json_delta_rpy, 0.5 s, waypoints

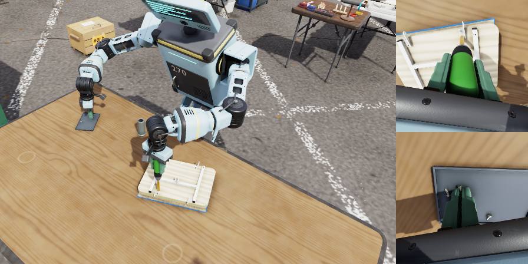R 443 -399 15, 0 0 -100, 65 76 0, 3. L 618 247 185, 0 0 -100, 2 -100 0, 33. Base. Camera 1232 803 1094, -64 -40 -65, -58 81 7

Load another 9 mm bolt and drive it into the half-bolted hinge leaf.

{"right": {"position": {"x": -0.1, "y": 0.0, "z": -1.0}, "rotation": {"roll": 0.0, "pitch": 0.1, "yaw": 0.0}, "grip": 0.05}, "left": {"position": {"x": 0.1, "y": 0.0, "z": -0.6}, "rotation": {"roll": 0.0, "pitch": 0.1, "yaw": 0.0}, "grip": 0.21}, "base": {"forward": 0.0, "left": 0.1, "turn_left": 0.0}}
